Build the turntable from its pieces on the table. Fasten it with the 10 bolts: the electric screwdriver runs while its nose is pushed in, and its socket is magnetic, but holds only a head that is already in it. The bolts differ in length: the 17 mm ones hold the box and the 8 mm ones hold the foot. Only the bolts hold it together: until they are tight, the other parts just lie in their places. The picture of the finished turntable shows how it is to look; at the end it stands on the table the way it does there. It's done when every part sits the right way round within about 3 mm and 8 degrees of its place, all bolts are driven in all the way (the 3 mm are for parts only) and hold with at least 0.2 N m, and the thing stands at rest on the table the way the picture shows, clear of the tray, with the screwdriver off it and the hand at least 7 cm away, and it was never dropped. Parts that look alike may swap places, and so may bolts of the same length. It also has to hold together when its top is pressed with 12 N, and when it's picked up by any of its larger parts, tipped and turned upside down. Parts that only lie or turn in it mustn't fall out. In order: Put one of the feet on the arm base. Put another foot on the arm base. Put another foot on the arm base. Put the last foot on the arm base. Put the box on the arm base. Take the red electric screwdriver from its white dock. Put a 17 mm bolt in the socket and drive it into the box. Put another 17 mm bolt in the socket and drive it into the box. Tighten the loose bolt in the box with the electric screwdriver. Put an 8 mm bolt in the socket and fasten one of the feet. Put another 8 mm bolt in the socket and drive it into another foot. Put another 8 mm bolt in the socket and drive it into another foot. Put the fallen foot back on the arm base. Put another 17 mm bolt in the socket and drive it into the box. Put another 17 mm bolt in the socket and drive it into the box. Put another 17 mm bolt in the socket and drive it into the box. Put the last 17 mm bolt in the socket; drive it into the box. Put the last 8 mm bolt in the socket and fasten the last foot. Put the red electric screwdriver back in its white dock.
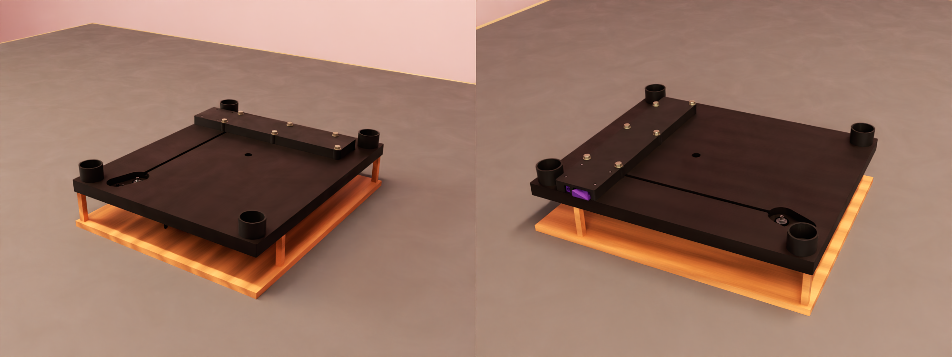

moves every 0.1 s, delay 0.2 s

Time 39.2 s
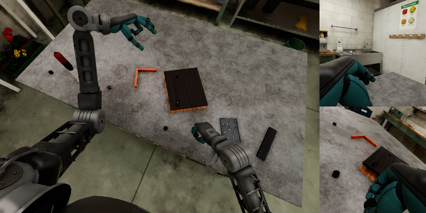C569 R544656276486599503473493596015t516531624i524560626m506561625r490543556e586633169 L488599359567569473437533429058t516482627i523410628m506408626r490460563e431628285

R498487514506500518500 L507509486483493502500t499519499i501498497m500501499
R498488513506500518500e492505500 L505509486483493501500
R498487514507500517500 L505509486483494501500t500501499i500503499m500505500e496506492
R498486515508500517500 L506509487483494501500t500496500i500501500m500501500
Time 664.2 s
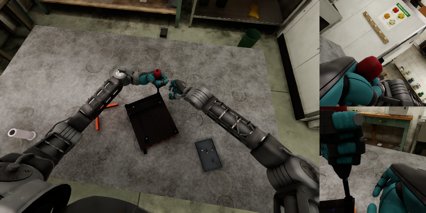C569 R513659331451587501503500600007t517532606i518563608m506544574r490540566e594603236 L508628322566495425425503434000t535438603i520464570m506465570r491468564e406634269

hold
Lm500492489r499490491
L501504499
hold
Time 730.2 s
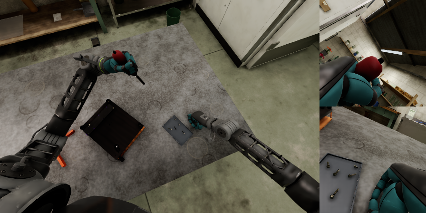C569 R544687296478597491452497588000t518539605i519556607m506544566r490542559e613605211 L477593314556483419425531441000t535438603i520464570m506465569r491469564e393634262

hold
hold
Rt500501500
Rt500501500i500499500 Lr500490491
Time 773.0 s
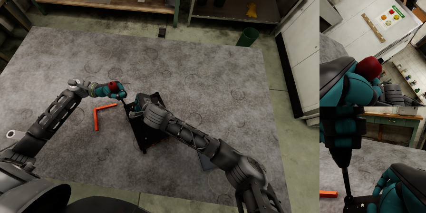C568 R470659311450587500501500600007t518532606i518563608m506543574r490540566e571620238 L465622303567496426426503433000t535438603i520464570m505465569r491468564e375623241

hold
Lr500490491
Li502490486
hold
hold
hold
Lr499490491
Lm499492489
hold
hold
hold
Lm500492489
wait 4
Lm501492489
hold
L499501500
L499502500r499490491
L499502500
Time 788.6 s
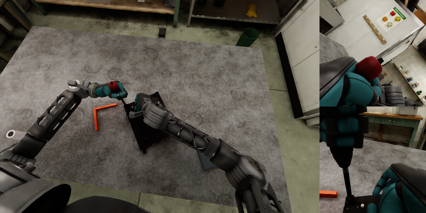C568 R470659311450587500501500600007t518532606i518563608m506543574r490540566e571620238 L466621303569496428428503431000t535438603i520464570m505465569r491468564e375623240

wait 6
Lm501492489
hold
hold
hold
Li502490486
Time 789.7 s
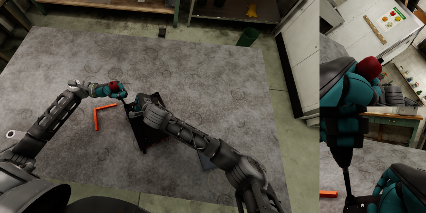C568 R470659311450587500501500600007t518532606i518563608m506543574r490540566e571620238 L466621303569496428428503431000t535438603i520464570m506465569r491468564e375623240

Lm500492489
hold
hold
hold
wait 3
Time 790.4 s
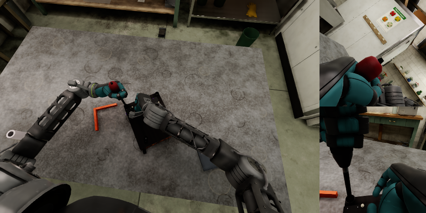C568 R470659311450587500501500600007t518532606i518563608m506543574r490540566e571620238 L466621303569496428428503431000t535438603i520464570m506465569r491468564e375623240

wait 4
Lm499492489
L500500500
L500501501
L501502501
L501503501
L500504501i501490486m500492489
L498504501
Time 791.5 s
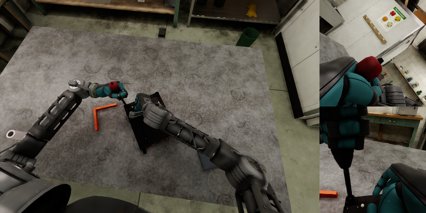C568 R470659311450587500501500600007t518532606i518563608m506543574r490540566e571620238 L467622303569496428428503431000t535438603i520464570m505465569r491468564e376623241

L499503500
L500503500
L500503500
hold
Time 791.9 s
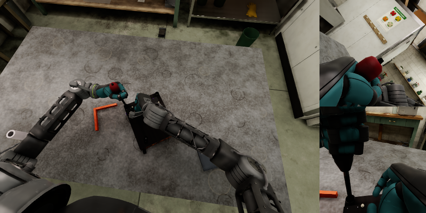C568 R470659311450587500501500600007t518532606i518563608m506543574r490540566e571620238 L466624303569496428428503431000t535438603i520464570m505465569r491468564e376624240

L500501500
Lm501492489
L500501500
L500501500
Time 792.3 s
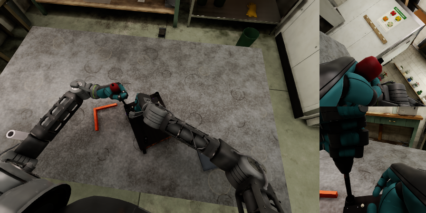C568 R470659311450587500501500600007t518532606i518563608m506543574r490540566e571620238 L466625303569496428428503431000t535438603i520464570m505465569r491468564e377624240

L500501500
L500502500
L500502501m500492489
L500501501
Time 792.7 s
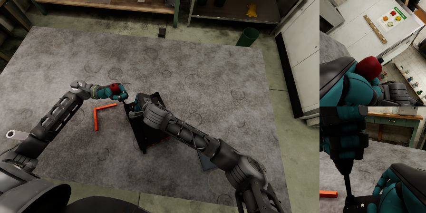C568 R470659311450587500501500600007t518532606i518563608m506543574r490540566e571620238 L466625303569496428428503431000t535438603i520464570m506465569r491468564e377624240

L500501501i502490486
L499501500
L499501500
hold
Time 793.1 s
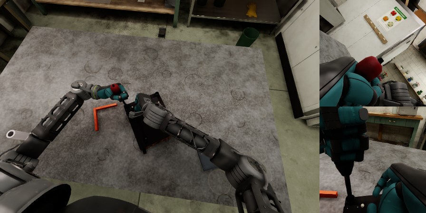C568 R470659311450587500501500600007t518532606i518563608m506543574r490540566e571620238 L466626303569496428428503431000t535438603i520464570m506465569r491468564e377624240

L500499500
hold
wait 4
Lm499492489
hold
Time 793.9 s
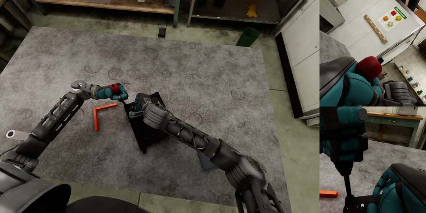C568 R470659311450587500501500600007t518532606i518563608m506543574r490540566e571620238 L466626303569496428428503431000t535438603i520464570m505465569r491468564e377624240

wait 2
L500500500m500492489
L501501499
L501501498
L499501498
L497501500i501490486
L497500502
L499500504
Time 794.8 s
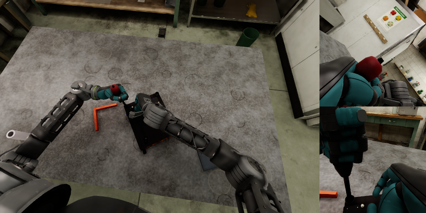C568 R470659311450587500501500600007t518532606i518563608m506543574r490540566e571620238 L466627302569497428428503431000t535438603i520464570m505465569r491468564e377624240

L502500504
L504500502
L504499499m500492489
L502499497
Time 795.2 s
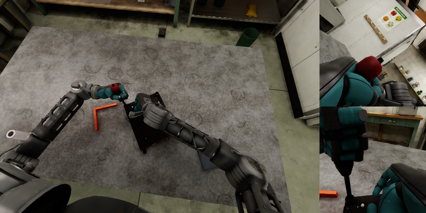C568 R470659311450587500501500600007t518532606i518563608m506543574r490540566e571620238 L466627303569496428428502431000t535438603i520464570m505465569r491468564e377625241

L499499497
L497499498
L497500500
L498500503m501492489
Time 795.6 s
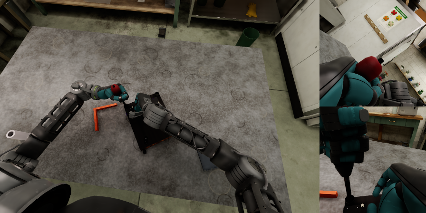C568 R470659311450587500501500600007t518532606i518563608m506543574r490540566e571620238 L466626302569497428428503431000t535438603i520464570m505465569r491468564e377624240

L500500504
L502500503
L502500500
L502500498
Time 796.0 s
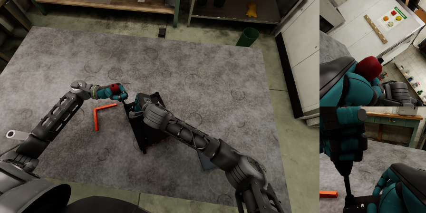C568 R470659312450587500501500600007t518532606i518563608m506543574r490540566e571620238 L466626303569496428428503431000t535438603i520464570m506465569r491468564e377625240

L501500498m500492489
L500500499
L499499500
hold
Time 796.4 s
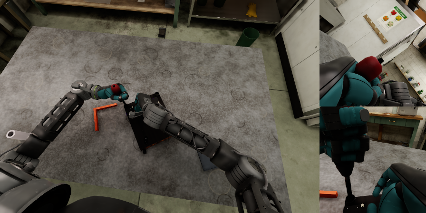C568 R470659311450587500501500600007t518532606i518563608m506543574r490540566e571620238 L466626303569497428428503431000t535438603i520464570m506465569r491468564e377625240

Li502490486
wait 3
Le536530484
Lm499492489
hold
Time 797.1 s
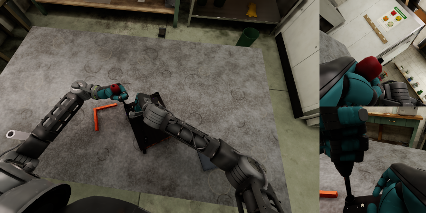C568 R470659312450587500501500600007t518532606i518563608m506543574r490540566e571620238 L466626303569496428428503431000t535438603i520464570m506465569r491468564e377625240

hold
L498500501
L500501501500500499500
L501502501m500492489
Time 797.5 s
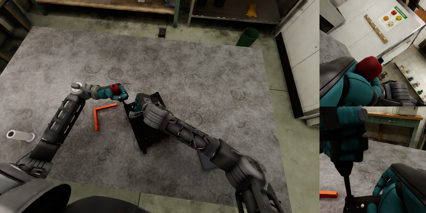C568 R470659312450587500501500600007t518532606i518563608m506543574r490540566e572620238 L466626303569497428428503431000t535438603i520464570m505465569r491468564e386632236

L500503500499500499500
L500504500
L500505499
hold
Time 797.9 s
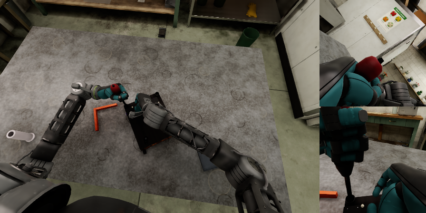C568 R470659312450587500501500600007t518532606i518563608m506543574r490540566e571620238 L466627303569495428428503431000t535438603i520464570m505465569r491468564e387633236

Lm500492489
L500503499
L500503498
L500504498498500499500
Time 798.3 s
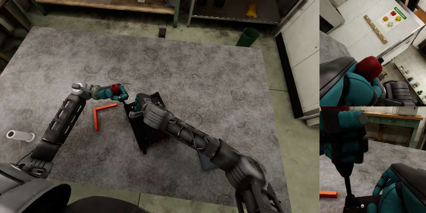C568 R470659312450587500501500600007t518532606i518563608m506543574r490540566e571620237 L466627303569496428428503431000t535438603i520464570m505465569r491468564e387633236

hold
Li501490486
hold
L501503498r498490492
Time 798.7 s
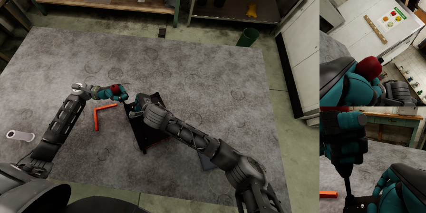C568 R470659312450587500501500600007t518532606i518563608m506543574r490540566e571620237 L466628303569496428428503431000t535438603i520464570m505465569r491468564e387633236

hold
hold
hold
Lr499490491
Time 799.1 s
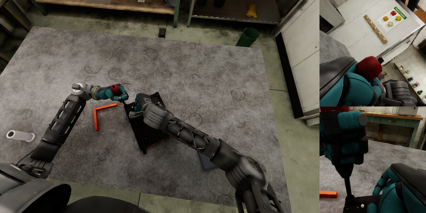C568 R470659312450587500501500600007t518532606i518563608m506543574r490540566e572620237 L466627303569496428428503431000t535438603i520464570m505465569r490468564e387633236

L500504500
hold
hold
hold
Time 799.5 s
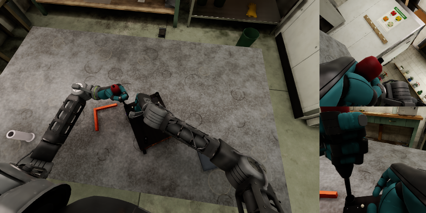C568 R470659312450587500501500600007t518532606i518563608m506543574r490540566e572620238 L466628303569496428428503431000t535438603i520464570m505465569r490468564e387633236

L500504499
Lr500490491
hold
hold
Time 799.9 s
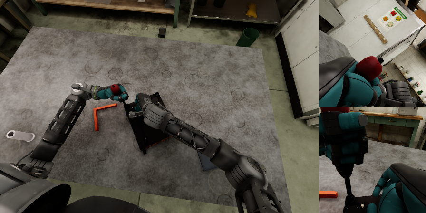C568 R470659312450587500501500600007t518532606i518563608m506543574r490540566e571620237 L466628303569496428428503431000t535438603i520464570m505465569r491468564e387633236

hold
hold
hold
Lr499490491
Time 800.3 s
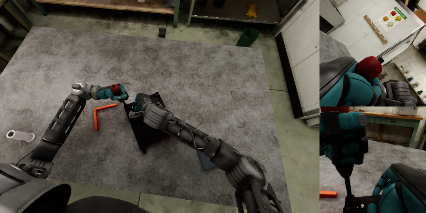C568 R470659312450587500501500600007t518532606i518563608m506543574r490540566e571620237 L466628303569496428428503431000t535438603i520464570m505465569r491468564e387633236

hold
hold
hold
L500505499
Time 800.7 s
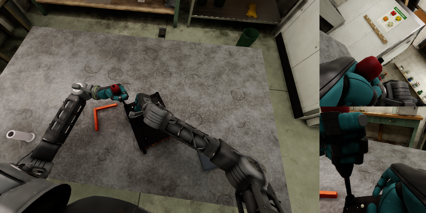C568 R470659312450587500501500600007t518532606i518563608m506543574r490540566e571620237 L466628303569496428428503431000t535438603i520464570m505465569r491468564e387633236

hold
Lm500492489
hold
hold
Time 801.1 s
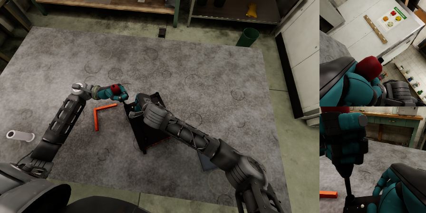C568 R470659312450587500501500600007t518532606i518563608m506543574r490540566e572620237 L466628303569496428428503431000t535438603i520464570m505465569r491468564e387633236

L500506499
hold
L500500500500500500500r498490491
L500500500499500499500
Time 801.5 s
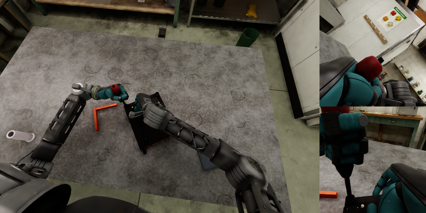C568 R470659312450587500501500600007t518532606i518563608m506543574r490540566e572620237 L466628303569497428428503431000t535438603i520464570m506465569r491468564e387633236

hold
hold
Lr499490491
hold
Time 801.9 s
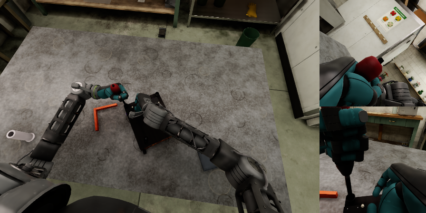C568 R470659312450587500501500600007t518532606i518563608m506543574r490540566e572620237 L466627304569497428428504431000t535438603i520464570m506465569r490468564e387633236

hold
hold
hold
hold
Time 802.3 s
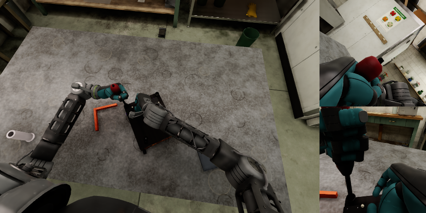C568 R470659312450587500501500600007t518532606i518563608m506543574r490540566e572620238 L466627304569497428428504431000t535438603i520464570m506465569r491468564e387633236

L501503500497500499500
L501501500498500499500
L500499499499501500500
L500498499
